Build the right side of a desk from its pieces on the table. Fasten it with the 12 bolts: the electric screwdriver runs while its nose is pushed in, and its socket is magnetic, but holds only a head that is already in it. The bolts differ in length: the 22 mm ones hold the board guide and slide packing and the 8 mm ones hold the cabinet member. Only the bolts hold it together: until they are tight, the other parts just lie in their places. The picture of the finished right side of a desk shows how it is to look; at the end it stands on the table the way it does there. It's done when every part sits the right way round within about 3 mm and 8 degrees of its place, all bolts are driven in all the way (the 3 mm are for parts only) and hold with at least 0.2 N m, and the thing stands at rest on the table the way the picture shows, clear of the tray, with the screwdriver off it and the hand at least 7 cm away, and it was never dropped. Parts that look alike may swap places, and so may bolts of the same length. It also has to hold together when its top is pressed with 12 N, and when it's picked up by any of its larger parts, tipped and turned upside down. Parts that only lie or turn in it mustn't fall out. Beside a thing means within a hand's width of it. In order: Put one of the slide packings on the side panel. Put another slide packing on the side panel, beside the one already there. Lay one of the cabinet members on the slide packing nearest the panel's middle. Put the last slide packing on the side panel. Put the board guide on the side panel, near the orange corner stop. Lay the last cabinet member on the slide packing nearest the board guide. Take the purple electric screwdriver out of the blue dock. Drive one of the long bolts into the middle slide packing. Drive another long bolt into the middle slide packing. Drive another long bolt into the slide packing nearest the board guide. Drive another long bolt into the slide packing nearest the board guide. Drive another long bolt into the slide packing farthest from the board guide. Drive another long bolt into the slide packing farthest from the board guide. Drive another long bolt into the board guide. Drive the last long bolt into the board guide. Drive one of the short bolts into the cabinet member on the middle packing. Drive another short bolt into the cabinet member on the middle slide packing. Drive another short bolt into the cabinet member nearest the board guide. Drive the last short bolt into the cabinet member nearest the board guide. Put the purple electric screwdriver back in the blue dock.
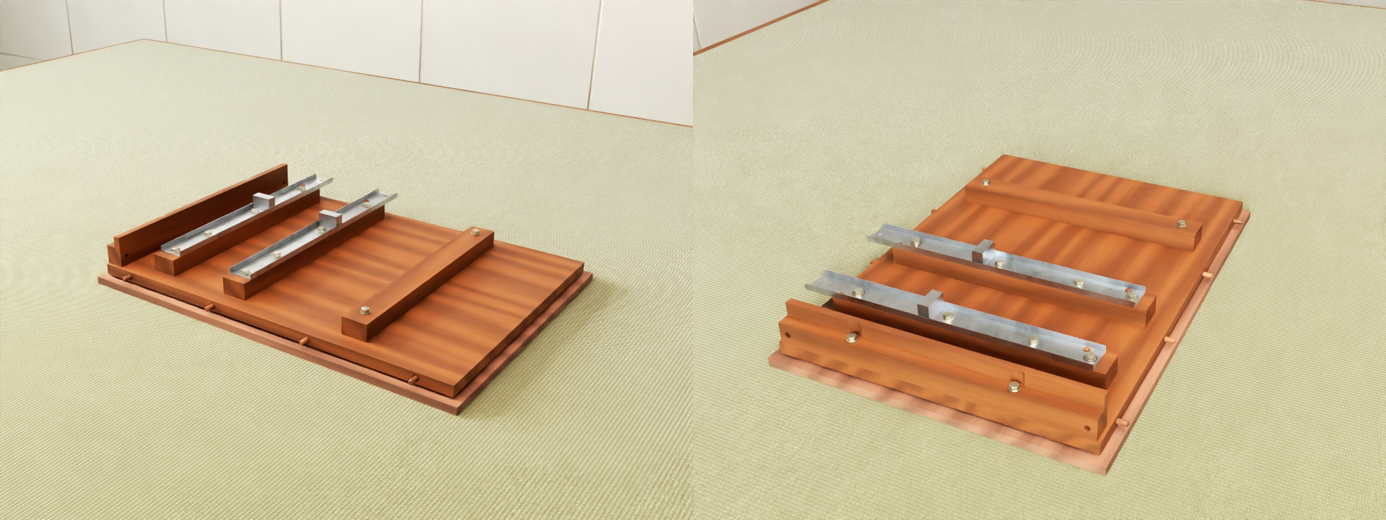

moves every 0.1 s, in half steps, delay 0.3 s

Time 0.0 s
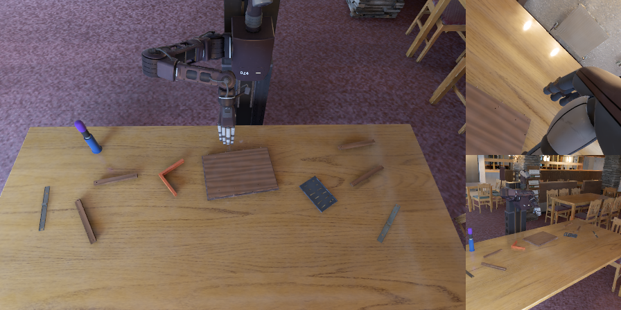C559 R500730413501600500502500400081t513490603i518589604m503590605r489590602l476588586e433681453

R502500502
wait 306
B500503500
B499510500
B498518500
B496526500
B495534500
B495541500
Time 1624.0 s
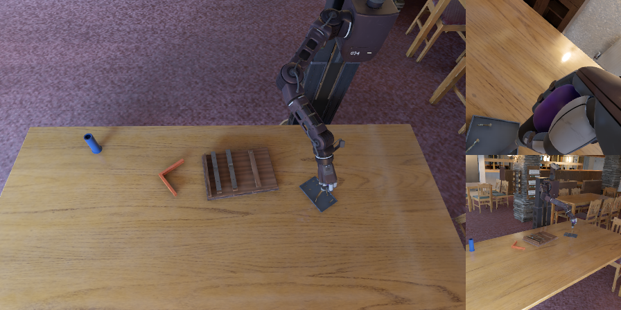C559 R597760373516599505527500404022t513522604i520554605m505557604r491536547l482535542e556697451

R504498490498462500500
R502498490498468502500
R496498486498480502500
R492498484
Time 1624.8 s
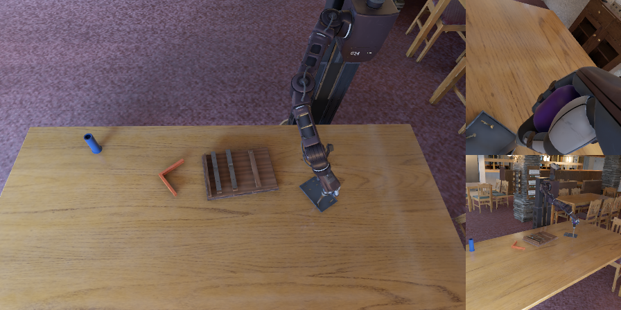C559 R596760367513599511560501420022t513522604i520554605m505557604r491536547l482535542e571703445

R508498492e550496485
hold
hold
hold
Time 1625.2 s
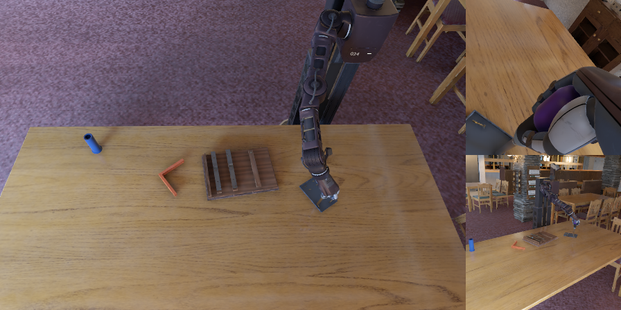C559 R596761364514598511560501420022t514522604i520554605m505557604r491536547l482535542e582702441

hold
Rt498515496
hold
hold
hold
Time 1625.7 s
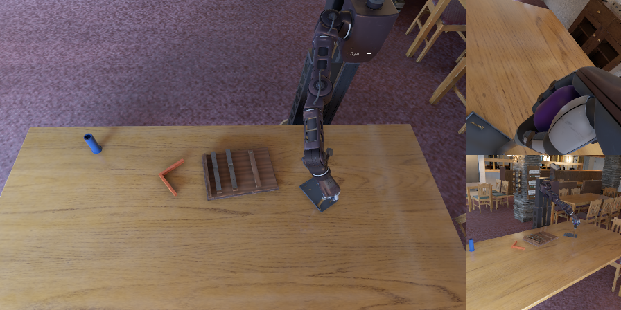C559 R596761364513598511560501420021t514522604i520554605m505557605r491536547l482535542e584702440

hold
hold
hold
hold
hold
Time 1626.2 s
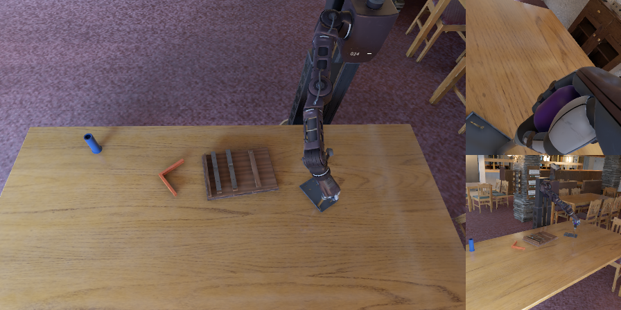C559 R596761364513598511560501420022t514522604i520554605m505557605r491536547l482535542e584702440

hold
hold
hold
hold
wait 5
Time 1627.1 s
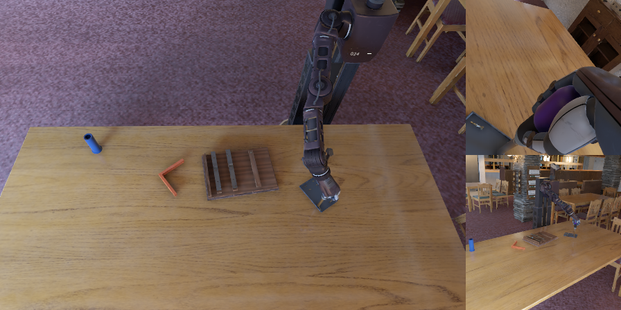C559 R596761364513598511560501420022t513522604i520554605m505557605r491536547l482535542e584702440

hold
hold
hold
hold
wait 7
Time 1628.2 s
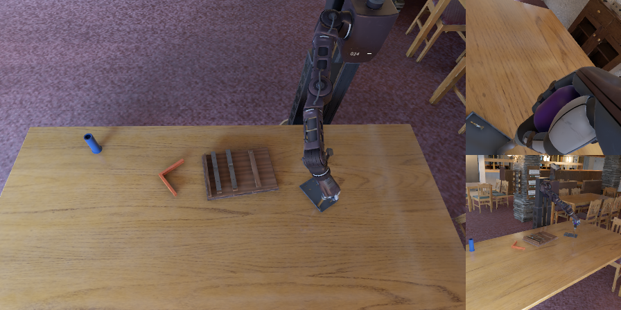C559 R596761364513598511560501420022t513522604i520554605m505557605r491536547l482535542e584702440

hold
hold
R504500502
hold
Rt498515496
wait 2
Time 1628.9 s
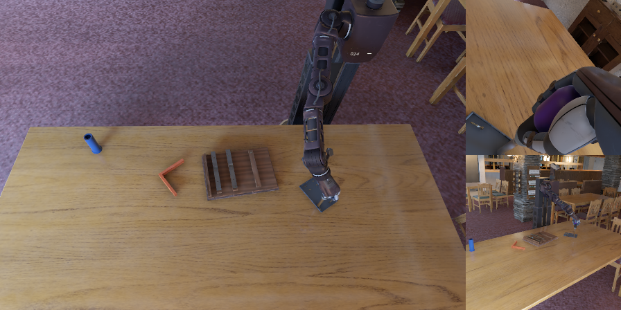C559 R596761364513598511560501420022t513522604i520554605m505557605r491536547l482535542e584702440

hold
hold
hold
hold
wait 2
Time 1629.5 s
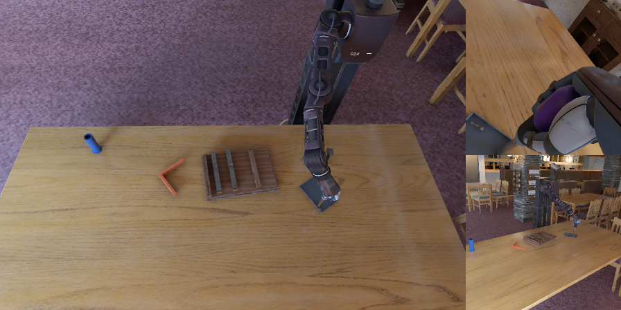C559 R596761364513598511560501420022t513522604i520554605m505557605r491536547l482535542e584702440

hold
hold
hold
hold
hold
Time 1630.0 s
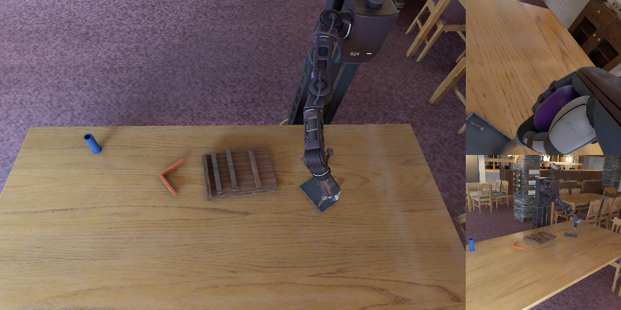C559 R596761364513598511560501420022t513522604i520554605m505557605r491536547l482535542e584702440

hold
hold
hold
hold
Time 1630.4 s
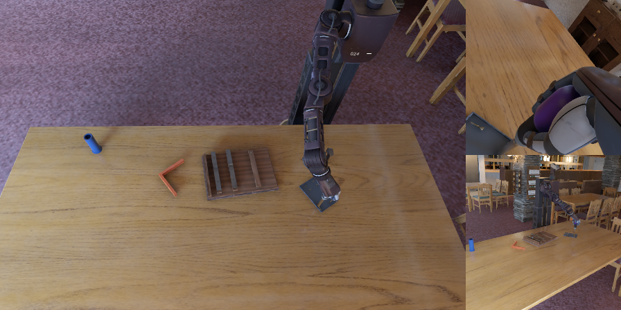C559 R596761364513598511560501420022t513522604i520554605m505557605r491536547l482535542e584702440

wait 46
Rt499516495
hold
hold
Rm500491497
hold
hold
hold
hold
hold
hold
hold
hold
hold
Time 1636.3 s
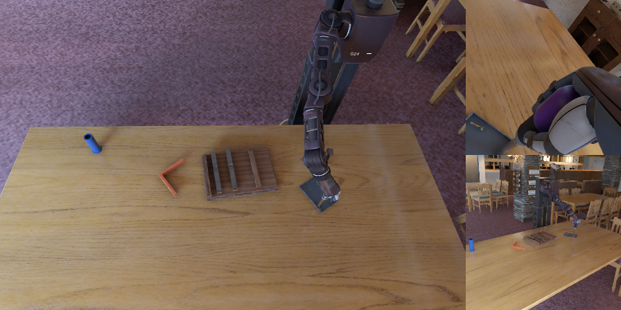C559 R596761364513598511560501420021t513522604i520554605m506558605r491536547l482535542e584702440

hold
R504500502
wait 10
R502498502
R502496502
R502494504
R502492504
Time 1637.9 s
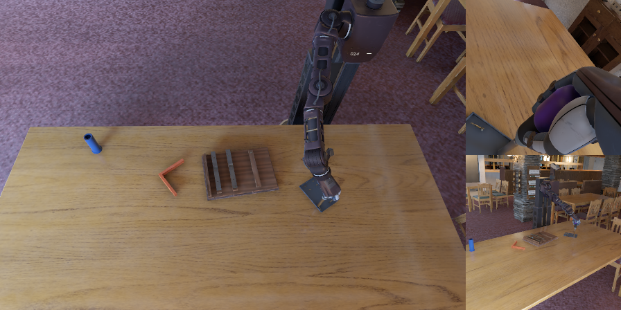C559 R596761364513599511560501420021t513522604i520554605m506558605r491536547l482535542e583702441

R502488502t500515496
R504484498498500500500
R504484494
R506486492496500502500
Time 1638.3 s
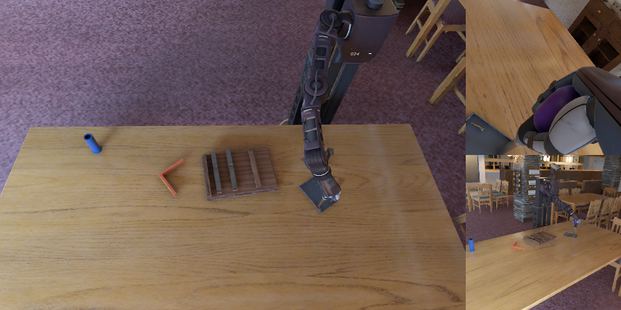C559 R596760364513599511560501420022t512522604i520554605m506558605r491536547l482535542e579703442

R506488492496500502500
R506490494496500504500
R504494500496500502500
R504496502
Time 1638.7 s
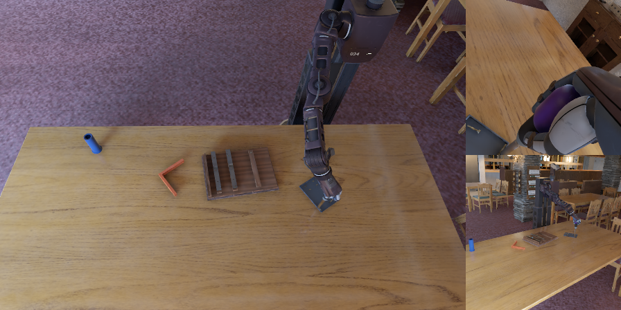C559 R597758362513599509560500420022t512522604i520554605m506558605r491536547l482535542e584701440

Re506500498
Rt501516496e516496496
hold
hold
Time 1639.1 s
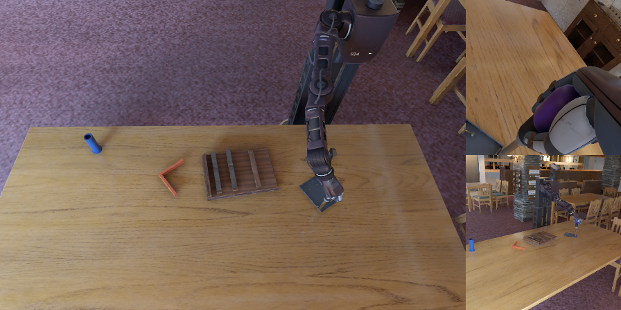C559 R597758361512599508560499420022t512522604i520554605m506558605r491536547l482535542e583701440

hold
hold
Rt502515495
hold
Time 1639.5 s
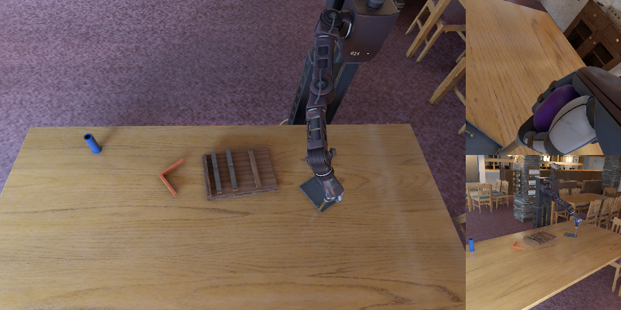C559 R597758361512599508560499420021t513522604i520554605m506558605r491536547l482535542e585700440

hold
hold
hold
R502496506
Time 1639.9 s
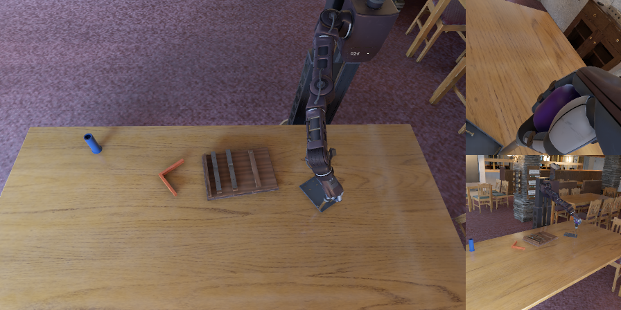C559 R597758361512599508560499420021t513522604i520554605m506558605r491536547l482535542e585700440

hold
hold
R502496504
Re528492492
Re526490492
